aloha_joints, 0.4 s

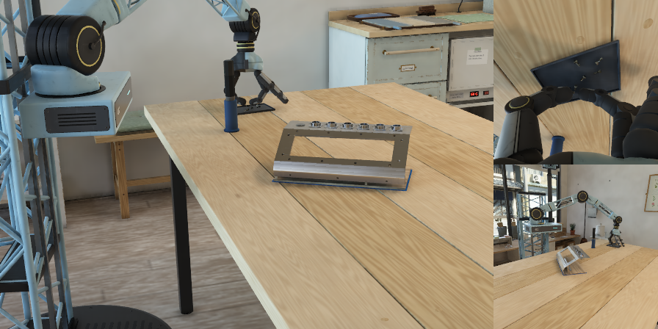R joints -62 64 -4 61 0 62 62, 499 715 24, 0 -13 -99, 100 -4 1, 9, tips 0 -18 158, 30 124 157, 0 15 160, -30 125 157. Torso joints 464. Camera 408 -1680 579, 3 95 -31, 100 -4 -3
[-1.081, 1.115, -0.078, 1.064, 0.006, 1.074, 1.084, 0.06, 0.000, -0.018, 0.158, 0.030, 0.124, 0.157, 0.000, 0.015, 0.160, -0.030, 0.125, 0.157, 0.464]

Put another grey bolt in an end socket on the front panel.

[-1.080, 1.116, -0.079, 1.069, 0.007, 1.066, 1.085, 0.04, 0.000, -0.016, 0.158, 0.030, 0.124, 0.157, 0.000, 0.014, 0.160, -0.030, 0.125, 0.157, 0.464]
